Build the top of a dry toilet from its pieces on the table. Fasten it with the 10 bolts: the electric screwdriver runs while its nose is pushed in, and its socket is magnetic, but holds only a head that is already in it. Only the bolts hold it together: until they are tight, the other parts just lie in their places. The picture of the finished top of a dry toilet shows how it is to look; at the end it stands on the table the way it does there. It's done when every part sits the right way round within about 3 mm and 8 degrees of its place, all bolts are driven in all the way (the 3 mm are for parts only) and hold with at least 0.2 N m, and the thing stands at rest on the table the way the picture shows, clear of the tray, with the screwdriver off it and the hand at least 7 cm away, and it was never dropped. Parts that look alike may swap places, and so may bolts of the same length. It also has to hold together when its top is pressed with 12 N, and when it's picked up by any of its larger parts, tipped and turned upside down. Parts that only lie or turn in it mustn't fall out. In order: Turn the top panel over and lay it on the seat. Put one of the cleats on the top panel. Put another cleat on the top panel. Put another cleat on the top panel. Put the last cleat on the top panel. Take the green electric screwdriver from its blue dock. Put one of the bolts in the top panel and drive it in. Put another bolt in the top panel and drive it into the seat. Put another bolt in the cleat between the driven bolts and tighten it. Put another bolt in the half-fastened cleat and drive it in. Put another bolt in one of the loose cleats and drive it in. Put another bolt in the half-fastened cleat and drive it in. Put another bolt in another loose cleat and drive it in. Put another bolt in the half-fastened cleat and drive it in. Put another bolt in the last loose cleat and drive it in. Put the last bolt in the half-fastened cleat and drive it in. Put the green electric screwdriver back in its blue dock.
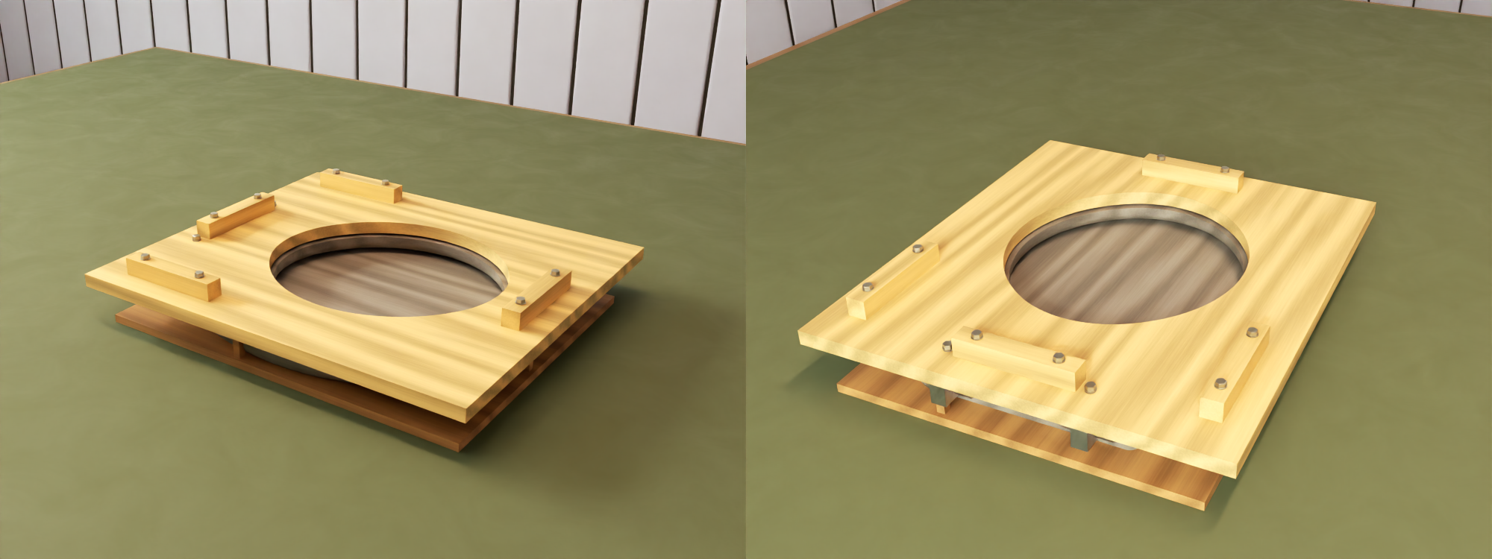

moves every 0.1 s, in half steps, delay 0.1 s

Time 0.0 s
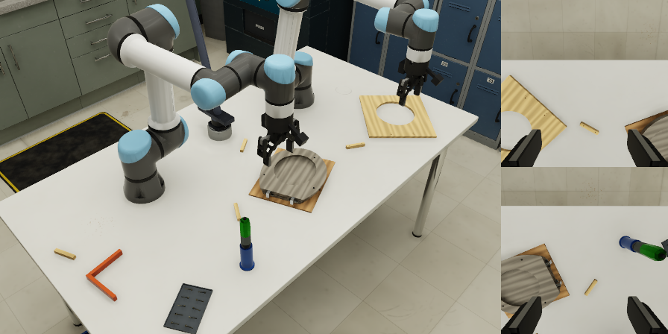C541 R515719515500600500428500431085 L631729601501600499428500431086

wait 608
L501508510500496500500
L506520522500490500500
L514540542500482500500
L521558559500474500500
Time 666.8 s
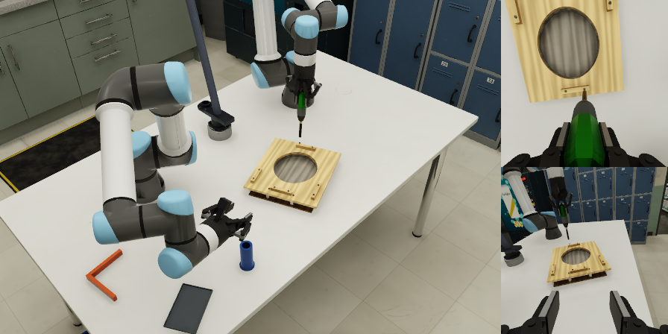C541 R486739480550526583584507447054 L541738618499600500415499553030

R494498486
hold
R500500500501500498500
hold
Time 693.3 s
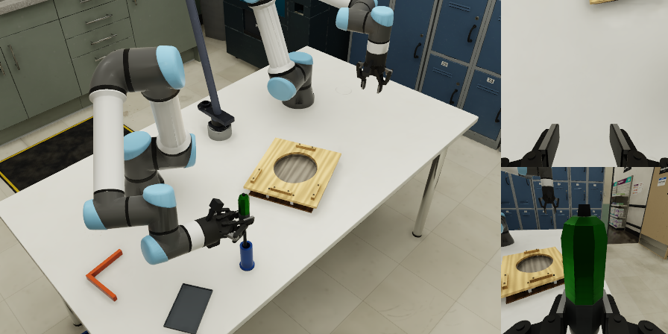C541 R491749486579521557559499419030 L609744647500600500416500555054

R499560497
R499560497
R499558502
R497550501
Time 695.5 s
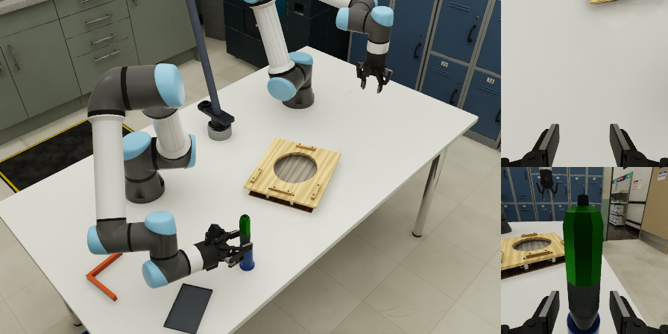C541 R485769482580521557558500419054 L609744647500600500416500555054

R435480456
R447484463
R464490474
R482496488
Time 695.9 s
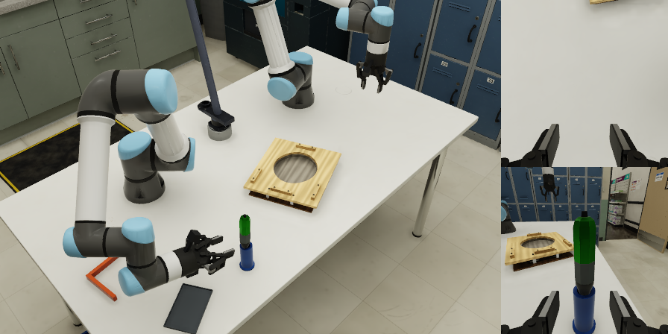C541 R473765473580522556558499419054 L609744647500600500416500555054

hold
hold
hold
R501500498
hold
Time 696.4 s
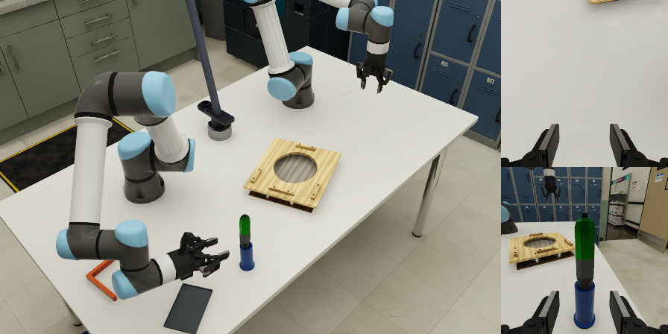C541 R472765472579521557558500419054 L609744647500600500416500555054

R500500500
hold
hold
hold
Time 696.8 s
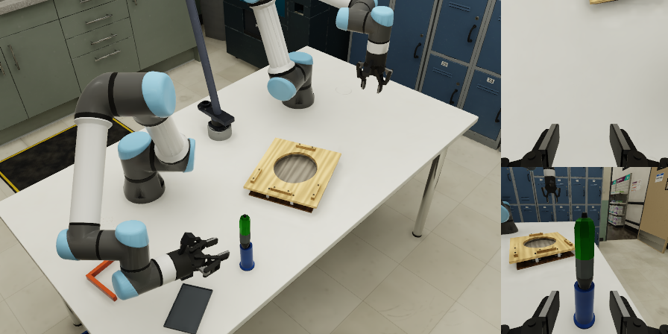C541 R472765472579521557558500419054 L609744647500600500416500555054

hold
hold
hold
hold
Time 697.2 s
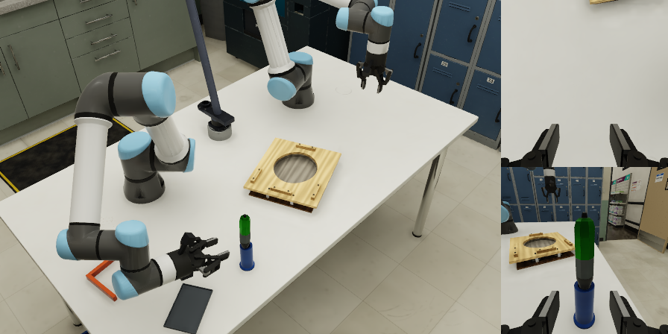C541 R472765472579521557558500419054 L609744647500600500416500555054

done
